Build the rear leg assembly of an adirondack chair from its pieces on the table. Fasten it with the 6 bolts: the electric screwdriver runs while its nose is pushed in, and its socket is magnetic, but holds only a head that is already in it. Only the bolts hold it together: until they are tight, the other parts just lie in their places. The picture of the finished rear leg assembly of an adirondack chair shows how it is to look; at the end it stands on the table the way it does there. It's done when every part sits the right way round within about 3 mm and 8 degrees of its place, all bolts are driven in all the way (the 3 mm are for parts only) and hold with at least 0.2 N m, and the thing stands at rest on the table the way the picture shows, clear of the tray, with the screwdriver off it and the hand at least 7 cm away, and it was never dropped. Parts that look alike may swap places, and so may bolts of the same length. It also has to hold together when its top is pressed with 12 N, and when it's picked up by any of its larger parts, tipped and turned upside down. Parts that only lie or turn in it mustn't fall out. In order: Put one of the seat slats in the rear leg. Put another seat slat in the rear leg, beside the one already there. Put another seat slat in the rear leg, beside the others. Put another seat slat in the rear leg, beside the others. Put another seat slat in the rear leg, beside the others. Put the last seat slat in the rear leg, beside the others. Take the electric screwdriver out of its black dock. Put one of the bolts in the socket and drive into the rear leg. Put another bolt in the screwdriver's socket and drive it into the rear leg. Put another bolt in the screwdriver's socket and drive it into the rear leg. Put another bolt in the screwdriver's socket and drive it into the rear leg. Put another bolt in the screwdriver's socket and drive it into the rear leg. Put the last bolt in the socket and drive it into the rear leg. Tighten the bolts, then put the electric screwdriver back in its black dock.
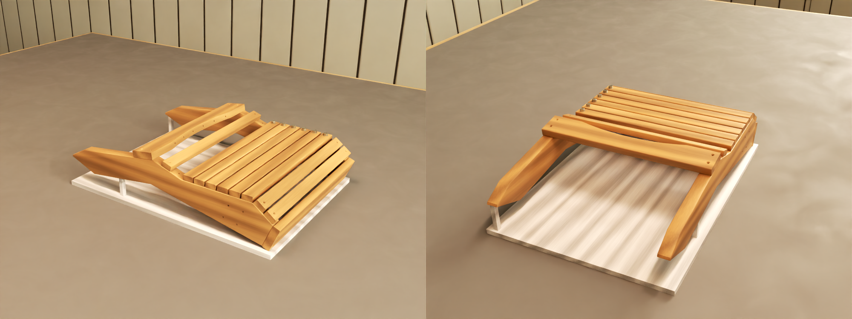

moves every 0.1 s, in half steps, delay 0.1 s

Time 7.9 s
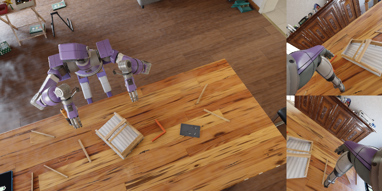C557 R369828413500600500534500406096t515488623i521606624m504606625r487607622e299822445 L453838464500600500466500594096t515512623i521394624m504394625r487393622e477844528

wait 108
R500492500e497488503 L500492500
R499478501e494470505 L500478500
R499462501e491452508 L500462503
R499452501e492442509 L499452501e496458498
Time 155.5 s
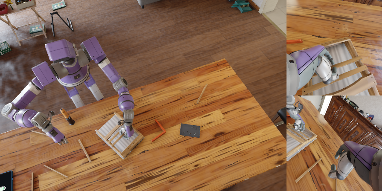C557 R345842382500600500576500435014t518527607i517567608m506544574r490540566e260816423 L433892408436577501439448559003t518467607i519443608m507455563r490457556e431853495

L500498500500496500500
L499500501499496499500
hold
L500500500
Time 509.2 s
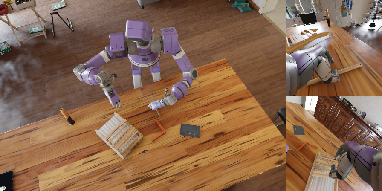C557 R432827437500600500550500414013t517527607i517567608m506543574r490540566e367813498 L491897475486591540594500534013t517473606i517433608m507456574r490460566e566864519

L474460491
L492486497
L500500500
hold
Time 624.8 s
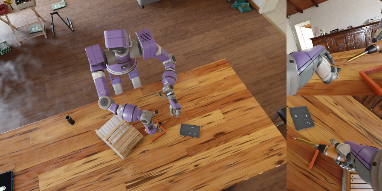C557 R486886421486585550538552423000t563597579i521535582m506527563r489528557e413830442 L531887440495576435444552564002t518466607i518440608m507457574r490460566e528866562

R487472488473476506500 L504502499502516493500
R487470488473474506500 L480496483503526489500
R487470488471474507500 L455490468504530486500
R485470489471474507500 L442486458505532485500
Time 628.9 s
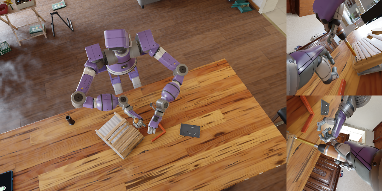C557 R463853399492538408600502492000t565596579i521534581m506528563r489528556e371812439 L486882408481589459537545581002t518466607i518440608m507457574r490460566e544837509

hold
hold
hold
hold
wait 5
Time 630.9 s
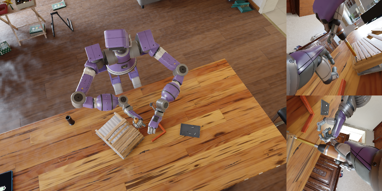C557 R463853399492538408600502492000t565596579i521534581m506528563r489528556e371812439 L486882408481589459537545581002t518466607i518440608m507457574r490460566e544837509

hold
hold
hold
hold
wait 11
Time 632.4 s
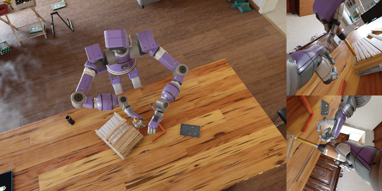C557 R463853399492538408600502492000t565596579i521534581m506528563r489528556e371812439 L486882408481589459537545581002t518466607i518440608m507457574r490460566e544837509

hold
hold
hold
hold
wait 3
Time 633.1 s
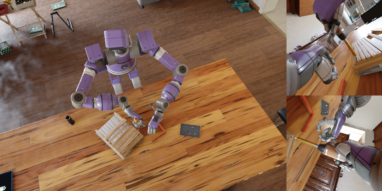C557 R463853399492538408600502492000t565596579i521534581m506528563r489528556e371812439 L486882408481589459537545581002t518466607i518440608m507457574r490460566e544837509

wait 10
Ri500500493
hold
hold
hold
hold
hold
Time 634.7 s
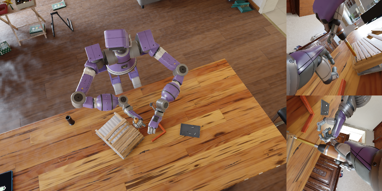C557 R463853399492538408600502492000t565596579i521534581m506528563r489528556e371812439 L486882408481589459537545581002t518466607i518440608m507457574r490460566e544837509

hold
hold
hold
hold
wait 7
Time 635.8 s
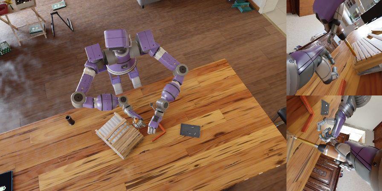C557 R463853399492538408600502492000t565596579i521534581m506528563r489528556e371812439 L486882408481589459537545581002t518466607i518440608m507457574r490460566e544837509

hold
hold
hold
hold
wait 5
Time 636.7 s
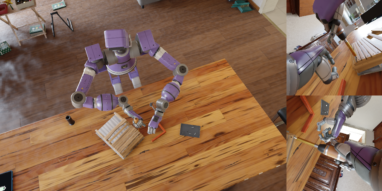C557 R463853399492538408600502492000t565596579i521534581m506528563r489528556e371812439 L486882408481589459537545581002t518466607i518440608m507457574r490460566e544837509

hold
hold
hold
hold
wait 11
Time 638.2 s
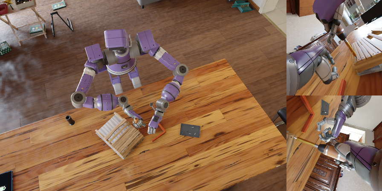C557 R463853399492538408600502492000t565596579i521534581m506528563r489528556e371812439 L486882408481589459537545581002t518466607i518440608m507457574r490460566e544837509

hold
hold
hold
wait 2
R499502501
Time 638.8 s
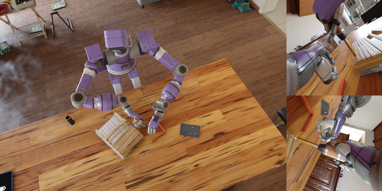C557 R463853399492538408600502492000t565596579i521534581m506528563r489528556e371812439 L486882408481589459537545581002t518466607i518440608m507457574r490460566e544837509

R496504501
R494508500
R496510501
R499508501
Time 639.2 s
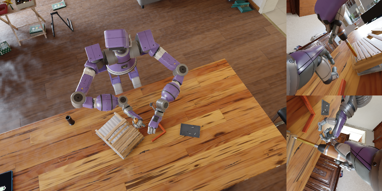C557 R462854399492538408600502492000t565596579i521534581m506528563r489528556e370812439 L486882408481589459537545581002t518466607i518440608m507457574r490460566e544837509

R500506500
hold
R500502500
R500502500
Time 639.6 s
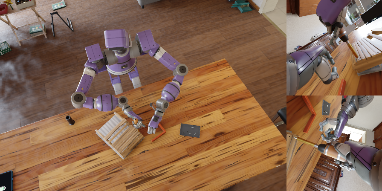C557 R462855399492538408600502492000t565596579i521534581m506528563r489528556e370813439 L486882408481589459537545581002t518466607i518440608m507457574r490460566e544837509

R501502501
R501502501
R500502503
R499502501
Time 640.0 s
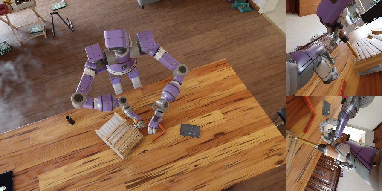C557 R462856399492538408600502492000t565596579i521534581m506528563r489528556e371814439 L486882408481589459537545581002t518466607i518440608m507457574r490460566e544837509

R497502500
hold
R499502499
R501502499
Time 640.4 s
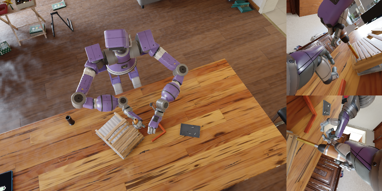C557 R462856399492538408600502492000t564596579i521534581m506528563r489528556e370814439 L486882408481589459537545581002t518466607i518440608m507457574r490460566e544837509

R503502500
R504502502
R501502504
hold
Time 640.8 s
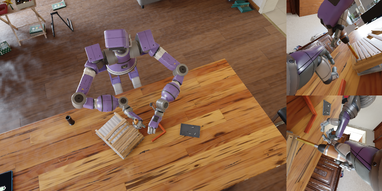C557 R462857399492538408600502492000t564596579i521534581m505528563r488528556e371814439 L486882408481589459537545581002t518466607i518440608m507457574r490460566e544837509

R497502503
R497502500r500502496
R497502497
R500500497
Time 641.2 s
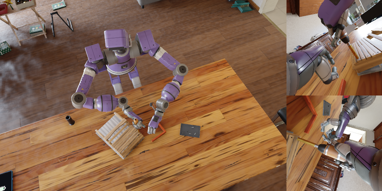C557 R462857399492538408600502492000t564596579i521534581m505528563r489528556e370814439 L486882408481589459537545581002t518466607i518440608m507457574r490460566e544837509

Rr500503495
R501500501
hold
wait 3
Re478684568
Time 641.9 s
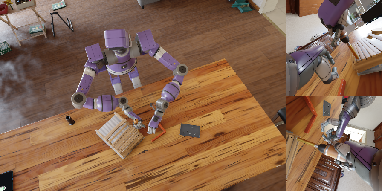C557 R462857399492538408600502492000t564596579i521534581m505528563r489528556e370814439 L486882408481589459537545581002t518466607i518440608m507457574r490460566e544838509

hold
Ri501500493
hold
hold
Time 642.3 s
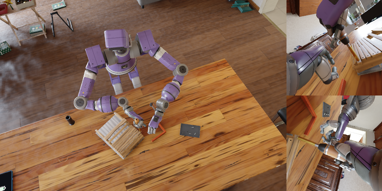C557 R463857400493540409600501492000t564597578i521534580m506528563r489528556e368838448 L486882408481589459537545581002t518466607i518440608m507457574r490460566e544837509

hold
hold
hold
hold
hold
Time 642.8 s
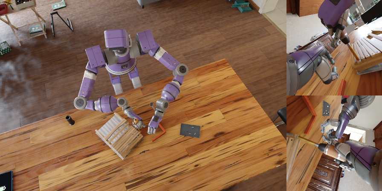C557 R462857400492540408600501492000t564597578i521534580m506528563r489528556e368838448 L486882408481589459537545581002t518466607i518440608m507457574r490460566e544837509

hold
hold
hold
hold
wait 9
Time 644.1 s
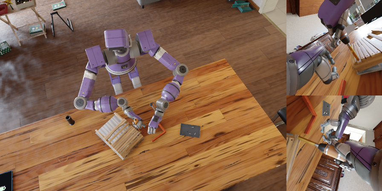C557 R462857400492540408600501492000t564597578i521534580m506528563r489528556e368838448 L486882408481589459537545581002t518466607i518440608m507457574r490460566e544837509

hold
hold
hold
hold
hold
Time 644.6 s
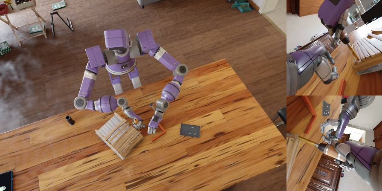C557 R462857400492540408600501492000t564597578i521534580m506528563r489528556e368838448 L486882408481589459537545581002t518466607i518440608m507457574r490460566e544837509

hold
hold
hold
hold
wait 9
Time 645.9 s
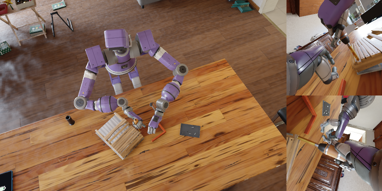C557 R462857400492540408600501492000t564597578i521534580m506528563r489528556e368838448 L486882408481589459537545581002t518466607i518440608m507457574r490460566e544837509

hold
hold
hold
hold
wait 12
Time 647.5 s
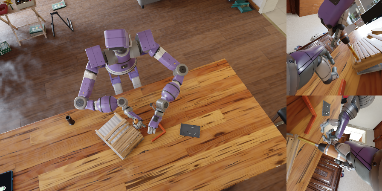C557 R462857400492540408600501492000t564597578i521534580m506528563r489528556e368838448 L486882408481589459537545581002t518466607i518440608m507457574r490460566e544837509

hold
hold
hold
hold
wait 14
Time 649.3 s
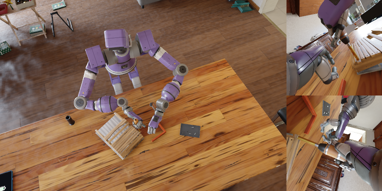C557 R462857400492539408600501492000t564597578i521534580m506528563r489528556e368838448 L486882408481589459537545581002t518466607i518440608m507457574r490460566e544837509

hold
hold
hold
hold
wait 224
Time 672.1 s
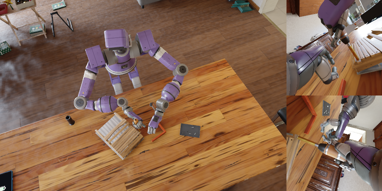C557 R462857400492539408600501492000t564597578i521534580m506528563r489528556e368838448 L486882408481589459537545581002t518466607i518440608m507457574r490460566e544837509

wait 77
R500498497
R501498499497500503500
R503498500496500504500
R504498502
hold
R501498501497498503500
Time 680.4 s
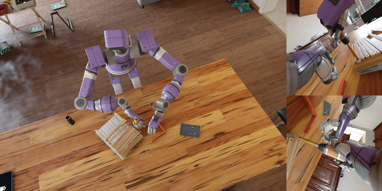C557 R463857400492538408600502492000t564597578i521534580m506528563r489528556e369838448 L486882408481589459537545581002t518466607i518440608m507457574r490460566e544837509

R501500501
R501500501497500503500
R500500500
hold
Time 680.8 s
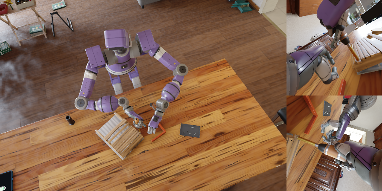C557 R463857400492537408600503492000t564597578i521534580m506528563r489528556e369838448 L486882408481589459537545581002t518466607i518440608m507457574r490460566e544837509

hold
hold
hold
hold
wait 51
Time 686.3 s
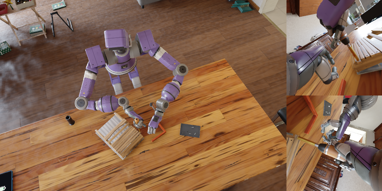C557 R463857400491537407600503492000t564597578i521534580m506528563r489528556e369838448 L486882408481589459537545581002t518466607i518440608m507457574r490460566e544837509

hold
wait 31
R501500501
R503502503
R503502503497500503500
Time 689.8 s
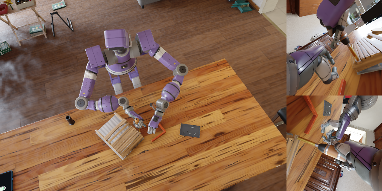C557 R464857401491537407600503492000t564597578i521534580m506528563r489528556e369839448 L486882408481589459537545581002t518466607i518440608m507457574r490460566e544837509

R503502503
R504502504
R504500504500498503500
R503500503i500500493
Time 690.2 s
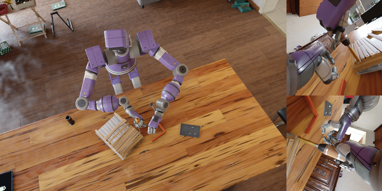C557 R464858401491535407600504492000t564597578i521534580m506528563r489528556e370839448 L486882408481589459537545581002t518466607i518440608m507457574r490460566e544837509

hold
hold
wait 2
R500498500500500500500
hold
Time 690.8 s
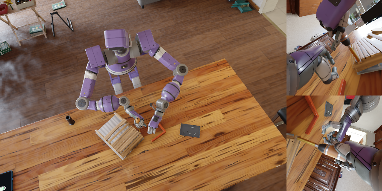C557 R464858402491535407600505492000t564597578i521534579m506528563r489528556e370839448 L486882408481589459537545581002t518466607i518440608m507457574r490460566e544837509

hold
hold
hold
R500500500500500500500
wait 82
R501500501499500501500
hold
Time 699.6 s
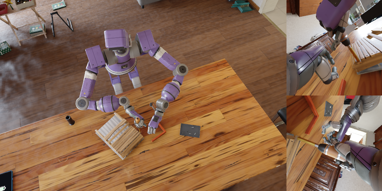C557 R464858402491535407600505492000t564597579i521534579m506528562r489528556e370839448 L486882408481589459537545581002t518466607i518440608m507457574r490460566e544837509

R501502501
R501502501
R501502501499500501500
R501502501
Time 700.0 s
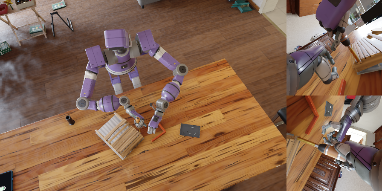C557 R465858402491534406600505492000t564597579i521534579m505528562r489528555e371839448 L486882408481589459537545581002t518466607i518440608m507457574r490460566e544837509

hold
hold
hold
hold
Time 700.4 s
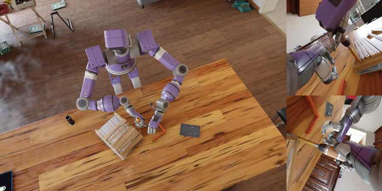C557 R465858402491534406600505492000t564597579i521534579m505528562r489528555e371840448 L486882408481589459537545581002t518466607i518440608m507457574r490460566e544837509

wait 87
R499500499
R497500497
hold
R497502497
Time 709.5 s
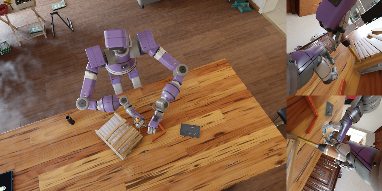C557 R465858402491534406600505492000t564597579i521534579m505528562r489528555e371839448 L486882408481589459537545581002t518466607i518440608m507457574r490460566e544837509

R497502497
hold
R497500497 L500500500
hold
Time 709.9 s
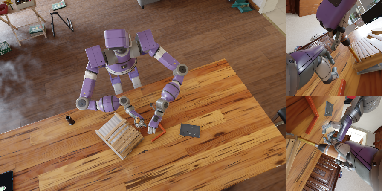C557 R464858402491534407600505492000t564597579i521534579m505528562r489528555e371839448 L486882408481589459537545581002t518466607i518440608m507457574r490460566e544837509

hold
hold
R499502499
hold
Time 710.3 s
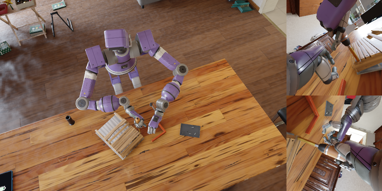C557 R464858401491534407600505492000t564597579i521534579m505528562r489528555e370839448 L486882408481589459537545581002t518466607i518440608m507457574r490460566e544837509

hold
hold
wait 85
R500500497
hold
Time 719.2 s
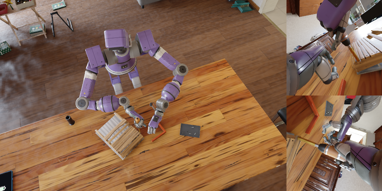C557 R464858401491534407600505492000t564597579i521534579m505528562r489528555e370839448 L486881408481589459537545581002t518466607i518440608m507457574r490460566e544837509

hold
R499500499
R499500499497500503500
hold
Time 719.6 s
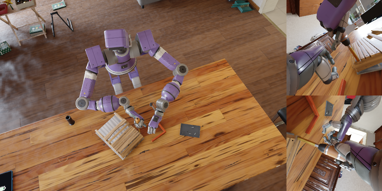C557 R464858401491534406600506492000t564597579i521534579m505528562r489528555e370839448 L486882408481589459537545581002t518466607i518440608m507457574r490460566e544837509

R499498499
hold
hold
hold
